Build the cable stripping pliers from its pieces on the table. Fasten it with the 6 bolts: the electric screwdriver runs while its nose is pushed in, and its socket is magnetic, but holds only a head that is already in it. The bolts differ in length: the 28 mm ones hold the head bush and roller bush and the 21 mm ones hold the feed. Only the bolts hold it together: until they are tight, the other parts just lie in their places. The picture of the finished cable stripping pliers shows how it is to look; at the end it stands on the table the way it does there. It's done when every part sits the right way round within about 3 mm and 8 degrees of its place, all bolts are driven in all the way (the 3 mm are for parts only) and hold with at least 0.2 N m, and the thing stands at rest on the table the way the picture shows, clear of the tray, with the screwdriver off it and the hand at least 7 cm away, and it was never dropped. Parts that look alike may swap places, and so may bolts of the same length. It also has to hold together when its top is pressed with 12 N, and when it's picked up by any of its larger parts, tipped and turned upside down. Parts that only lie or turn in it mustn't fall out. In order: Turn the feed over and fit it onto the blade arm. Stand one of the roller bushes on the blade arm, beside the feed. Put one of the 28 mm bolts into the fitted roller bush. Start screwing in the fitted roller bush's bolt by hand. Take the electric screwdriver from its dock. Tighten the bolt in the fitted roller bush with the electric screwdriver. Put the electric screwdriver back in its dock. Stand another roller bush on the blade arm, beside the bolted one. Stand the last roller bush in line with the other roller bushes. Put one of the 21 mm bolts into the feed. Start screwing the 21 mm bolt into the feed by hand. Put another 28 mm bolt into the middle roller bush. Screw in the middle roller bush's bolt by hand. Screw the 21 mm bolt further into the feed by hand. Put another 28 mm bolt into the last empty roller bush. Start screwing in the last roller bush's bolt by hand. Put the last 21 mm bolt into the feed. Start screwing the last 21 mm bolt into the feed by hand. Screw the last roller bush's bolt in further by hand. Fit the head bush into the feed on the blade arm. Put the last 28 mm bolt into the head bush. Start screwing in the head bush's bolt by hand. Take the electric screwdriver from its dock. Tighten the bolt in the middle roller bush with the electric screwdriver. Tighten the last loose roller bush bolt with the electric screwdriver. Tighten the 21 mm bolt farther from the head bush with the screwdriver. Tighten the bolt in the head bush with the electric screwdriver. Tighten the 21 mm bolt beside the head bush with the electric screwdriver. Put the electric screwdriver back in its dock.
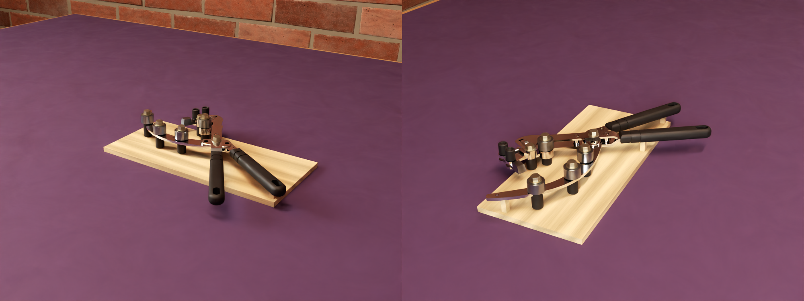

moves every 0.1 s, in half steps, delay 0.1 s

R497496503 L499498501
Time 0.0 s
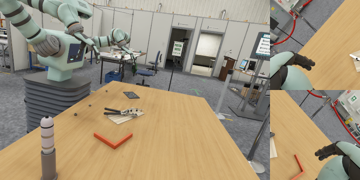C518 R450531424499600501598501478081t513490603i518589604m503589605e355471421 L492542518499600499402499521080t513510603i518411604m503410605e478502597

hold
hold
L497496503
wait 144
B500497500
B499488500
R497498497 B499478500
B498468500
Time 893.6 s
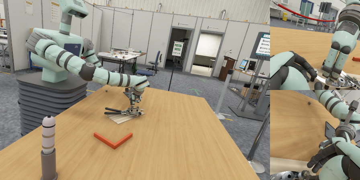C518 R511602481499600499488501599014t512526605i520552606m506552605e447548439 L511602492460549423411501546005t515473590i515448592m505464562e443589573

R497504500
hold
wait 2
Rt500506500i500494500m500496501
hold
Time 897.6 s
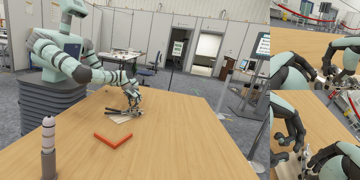C518 R510603480499600501596502472013t513527604i521552605m506552605e442549426 L511602493460549423411501546005t515473590i515448592m505464562e443589573

R497496497500416500500
R497496497500410500500
R499498499500410500500
R499496499501410501500
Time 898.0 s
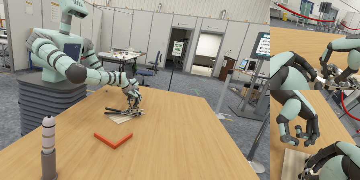C518 R510604480498600500597502526013t513527604i520552605m506552605e439547419 L511602492460549423411501546005t515473590i515448592m505464562e443589573

R500494497503410500500
R501494499503408500500
R503494500503408500500
R499494501503410500500
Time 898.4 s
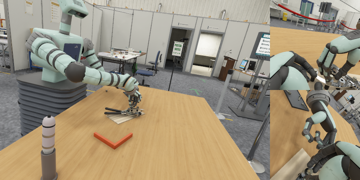C518 R511604480498600498550503586013t513527604i520552605m506552605e441547422 L511602492460549423411501546005t515473590i515448592m505464562e443589573

R497496503501414499500
R497496503500430500500
R496496502500450500500
R496496502499474499500
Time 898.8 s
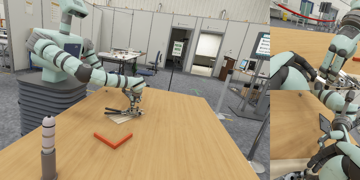C518 R511603481499600500494500600013t513527604i520552605m506552605e447548437 L512602492460549423411501546005t515473590i515448592m505464562e443589573

hold
hold
Rt500503500i500497500m500497500
Rt500505500i500495500m500495500
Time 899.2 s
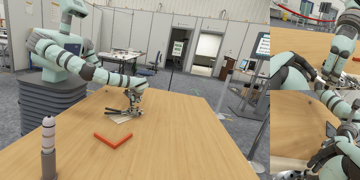C518 R511603481500600499487501599013t513527604i520552605m506552605e447548438 L511602492460549423411501546005t515473590i515448592m505464562e443589573

R497496500m500495500
Rt500504499i499498499m500498499
hold
Rt500505498i499498499m500498499
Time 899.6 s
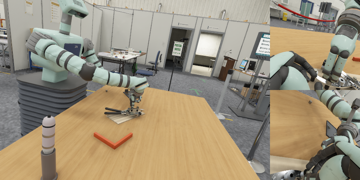C518 R511603481500600499488501599005t513530604i520548605m506548605e447547438 L511602492460549423411501546005t515473590i515448592m505464562e443589573

R497496500500504500500t500504499
R497496500500522500500i500498500
R497496500500542500500
R496498499500564500500e474502434
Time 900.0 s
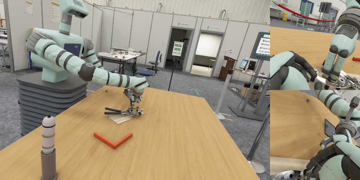C518 R511603481499600499499501600003t513531604i520548605m506547604e445549432 L511602492460549423411501546005t515473590i515448592m505464562e443589573

R496498499500584500500
R496498499500590500500
R496500502500590500500
R496500502501590499500
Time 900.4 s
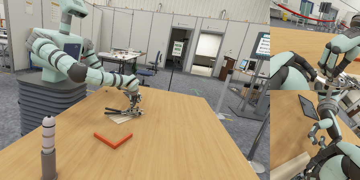C518 R511603480498600498558503581003t512532604i520548605m506546604e440544419 L511602492460549423411501546005t515473590i515448592m505464562e443589573

R494500503501590499500
R494500503500590500500
R497500503500590500500
R497500503499592499500
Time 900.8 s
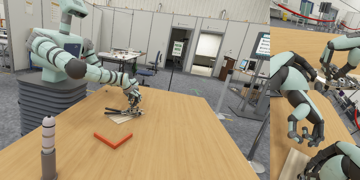C518 R510603480498600500594502534002t512533604i520547605m505547604e440542418 L511602492460549423411501546005t515473590i515448592m505464562e443589573

R499498501499588499500
R499498501499570499500
R499498501499548499500
R499498501497526500500
